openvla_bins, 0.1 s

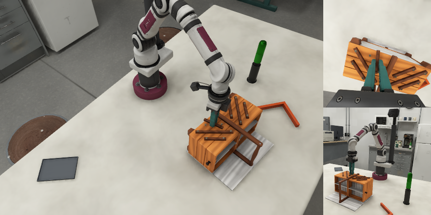R 189 53 915, 6 63 77, 55 -67 50, 9. Camera 921, -6 -63 -78

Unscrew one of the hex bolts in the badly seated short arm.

128 128 128 128 128 129 16
